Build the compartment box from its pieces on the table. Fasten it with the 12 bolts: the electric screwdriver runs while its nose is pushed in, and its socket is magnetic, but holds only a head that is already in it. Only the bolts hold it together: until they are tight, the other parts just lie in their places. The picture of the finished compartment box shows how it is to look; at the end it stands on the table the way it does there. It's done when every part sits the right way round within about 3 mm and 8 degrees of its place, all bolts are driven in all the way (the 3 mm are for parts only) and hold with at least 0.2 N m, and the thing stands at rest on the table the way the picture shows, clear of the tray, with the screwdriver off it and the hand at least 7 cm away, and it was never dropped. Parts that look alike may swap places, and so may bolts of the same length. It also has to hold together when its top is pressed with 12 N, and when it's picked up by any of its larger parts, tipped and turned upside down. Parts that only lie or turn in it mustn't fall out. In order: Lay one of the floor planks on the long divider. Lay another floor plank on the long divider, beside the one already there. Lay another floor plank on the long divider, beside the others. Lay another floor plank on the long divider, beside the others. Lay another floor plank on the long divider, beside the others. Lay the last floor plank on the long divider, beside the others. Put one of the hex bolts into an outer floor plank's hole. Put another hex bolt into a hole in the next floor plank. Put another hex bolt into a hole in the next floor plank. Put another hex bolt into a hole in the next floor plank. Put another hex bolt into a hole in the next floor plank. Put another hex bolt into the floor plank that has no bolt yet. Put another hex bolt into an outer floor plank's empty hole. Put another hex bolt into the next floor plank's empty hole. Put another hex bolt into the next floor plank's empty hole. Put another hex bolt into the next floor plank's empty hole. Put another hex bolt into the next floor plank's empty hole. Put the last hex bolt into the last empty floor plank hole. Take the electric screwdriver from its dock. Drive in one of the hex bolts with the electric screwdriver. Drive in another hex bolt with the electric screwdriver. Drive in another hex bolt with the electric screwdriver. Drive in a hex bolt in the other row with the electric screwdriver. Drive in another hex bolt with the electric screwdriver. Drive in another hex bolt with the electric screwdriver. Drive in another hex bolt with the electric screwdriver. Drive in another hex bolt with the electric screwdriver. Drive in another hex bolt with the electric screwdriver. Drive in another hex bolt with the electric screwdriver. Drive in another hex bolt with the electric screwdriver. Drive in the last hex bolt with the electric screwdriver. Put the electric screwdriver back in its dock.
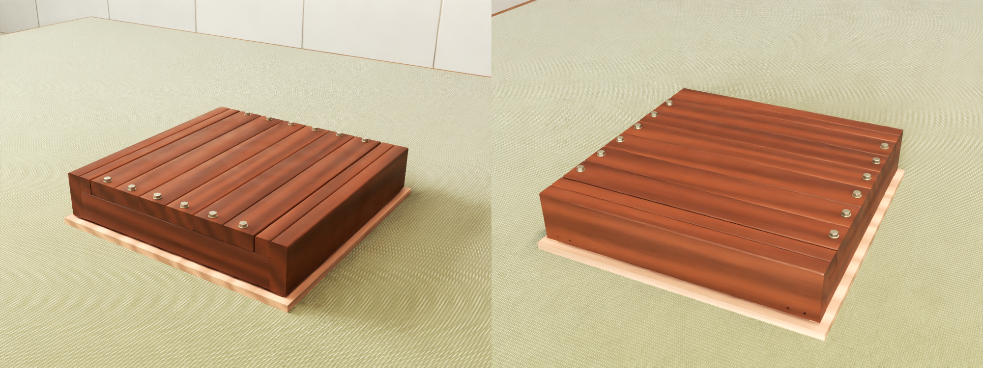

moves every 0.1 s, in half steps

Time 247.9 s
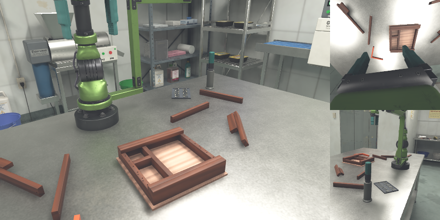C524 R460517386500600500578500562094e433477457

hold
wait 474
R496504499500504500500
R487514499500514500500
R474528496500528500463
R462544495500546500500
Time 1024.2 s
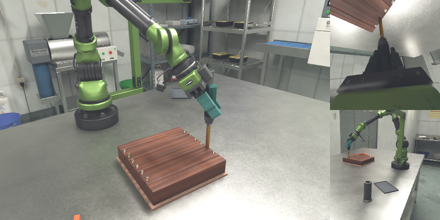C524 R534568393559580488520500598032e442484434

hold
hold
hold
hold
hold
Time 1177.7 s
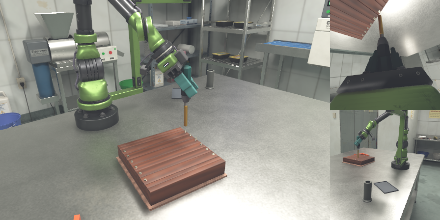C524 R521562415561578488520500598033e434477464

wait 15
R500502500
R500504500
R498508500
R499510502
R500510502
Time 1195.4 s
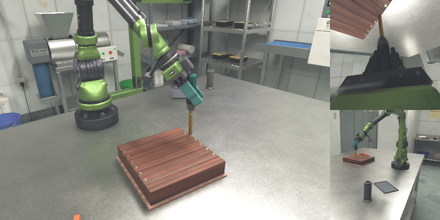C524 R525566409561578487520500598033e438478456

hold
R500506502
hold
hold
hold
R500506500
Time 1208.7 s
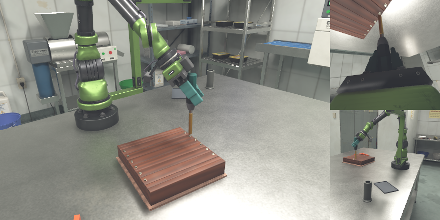C524 R525565409561578488520500598033e438478456

R512490481
R514496474
R513500476
R509502484
R504504493
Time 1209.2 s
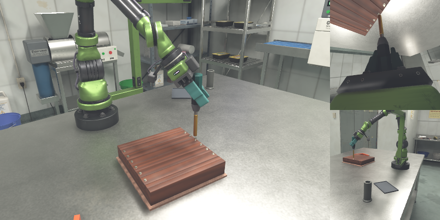C524 R528564404561578488520500598033e440479452

R501504496
hold
hold
hold
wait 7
R500502500
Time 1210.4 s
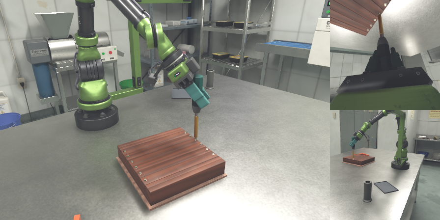C524 R528565403561578488520500598033e440479451

R500504500
R500506500
R500508500
R500508500
hold
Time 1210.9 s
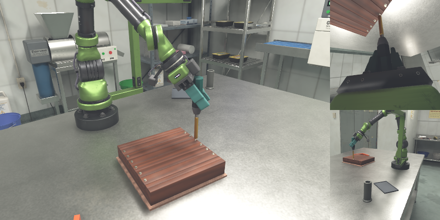C524 R528566403561578488520500598033e441479450

hold
hold
R500506502
hold
R502504501
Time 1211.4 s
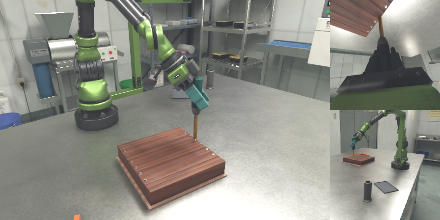C524 R528566403561579488520500598033e441479450

hold
hold
hold
hold
hold
hold
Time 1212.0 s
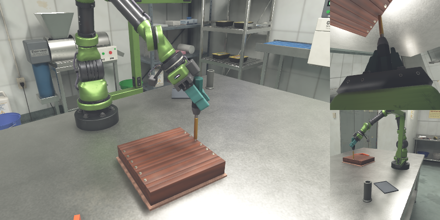C524 R528566404561578488520500598033e441479450

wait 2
R500504500
R500506500
R500508500
hold
R500508500
hold
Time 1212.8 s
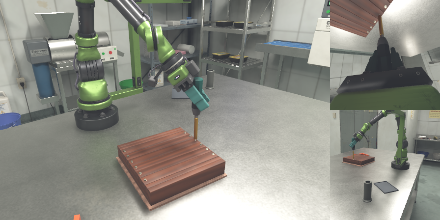C524 R528567403561578488520500598033e441479450

hold
R500508500
hold
hold
hold
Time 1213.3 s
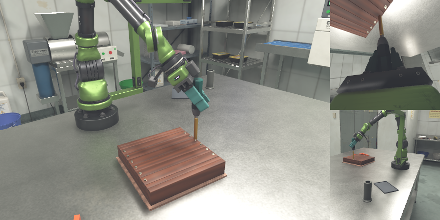C524 R528567403561578488520500598033e441479450

R500508500
hold
hold
hold
hold
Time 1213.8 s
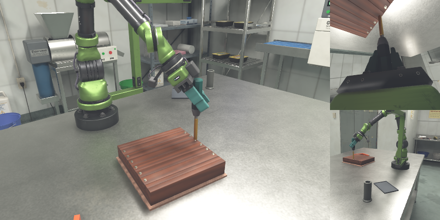C524 R528568403561578488520500598033e441479449

hold
R500508500
hold
R500508500
R500508500
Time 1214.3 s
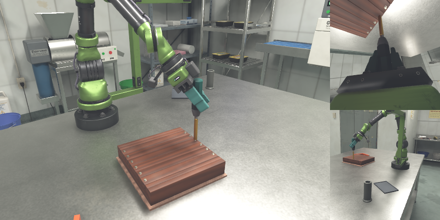C524 R528568403561578488520500598033e441479449

R500510500
hold
hold
hold
hold
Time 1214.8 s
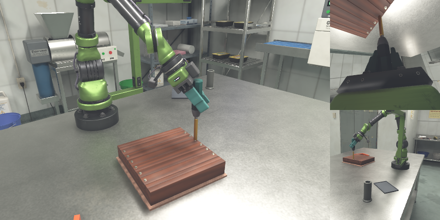C524 R528568403561578488520500598033e441479449

hold
R500510500
hold
hold
hold
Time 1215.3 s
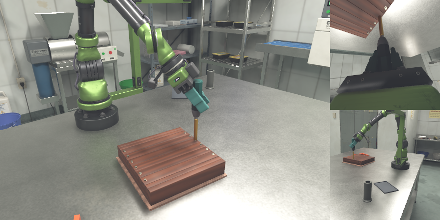C524 R528568403561578488520500598033e441479449

hold
hold
R502510500
hold
R500508500
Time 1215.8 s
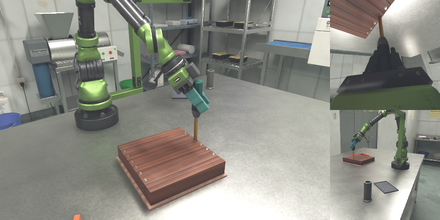C524 R528569403561578488520500598033e442480449

hold
hold
hold
hold
R500510500
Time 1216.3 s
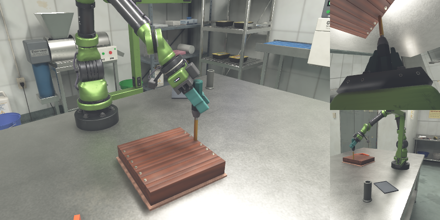C524 R528569403561578488520500598033e441479449

hold
hold
hold
hold
hold
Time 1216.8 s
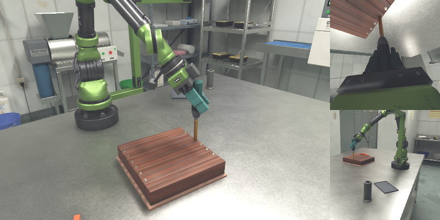C524 R528569403561578488520500598033e441480449

hold
hold
R500510500
hold
R500508500
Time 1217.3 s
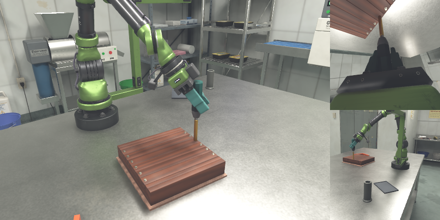C524 R528569403561578488519500598033e442480448

hold
hold
hold
R500510500
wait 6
R500508500
R500502500
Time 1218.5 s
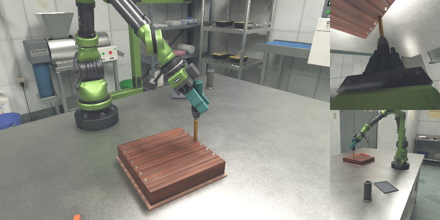C524 R528569403561578488520500598033e442480449

R500496500
R500492500
R500492500
R502488500
hold
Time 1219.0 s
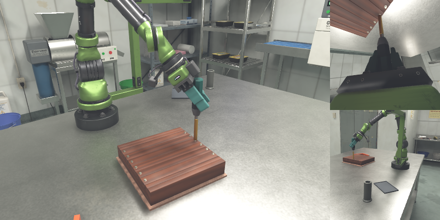C524 R528567403561578488520500598033e441479450

R500496500
R498502500
hold
R500498500
hold
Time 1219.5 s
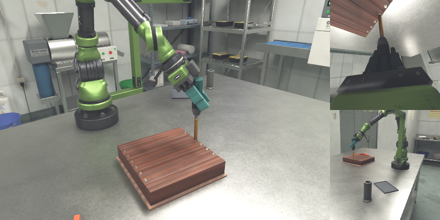C524 R528567403561578488520500598033e441479450

R500496500
hold
R500496500
hold
R500496500
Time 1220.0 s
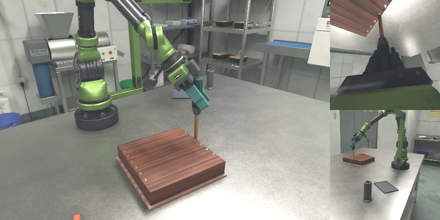C524 R528566403561578488520500598033e441479450

hold
hold
R500496500
hold
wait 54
R500498498
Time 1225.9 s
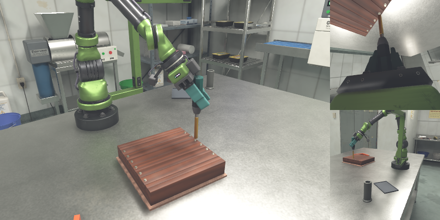C524 R528566404561578488520500598033e441479450

R500494498
R503492493
R509492486
R513496476
R516496472
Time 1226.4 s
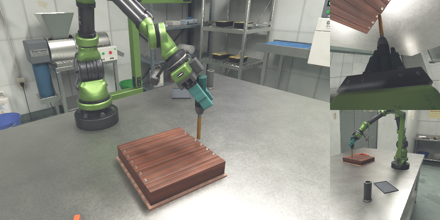C524 R530565400561578488520500598033e442480448

R517496469
R517496467500500498500
R517498467
R517498467
R517498469
